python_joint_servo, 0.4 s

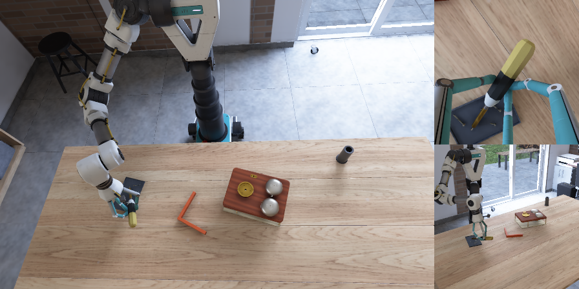R joints 36 38 -38 95 47 -88 99, 640 -287 809, 22 9 -97, 41 -91 1, 17, tips 0 -27 199, 5 7 196, -6 7 196. Torso joints 395. Base. Camera 908 167 1808, -49 -9 -86, -2 100 -9
arm.servo_j([0.636, 0.668, -0.667, 1.653, 0.828, -1.530, 1.724])
arm.gripper.move(0.017)
arm.move_thumb(0.000, -0.027, 0.199)
arm.move_index(0.005, 0.007, 0.196)
arm.move_middle(-0.006, 0.007, 0.196)
torso.move(0.395)
base.move(0.000, 0.000, 0.000)

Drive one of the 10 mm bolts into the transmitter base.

arm.servo_j([0.638, 0.678, -0.677, 1.665, 0.842, -1.526, 1.710])
arm.gripper.move(0.019)
arm.move_thumb(0.000, 0.013, 0.183)
arm.move_index(-0.002, -0.018, 0.188)
arm.move_middle(0.001, -0.017, 0.188)
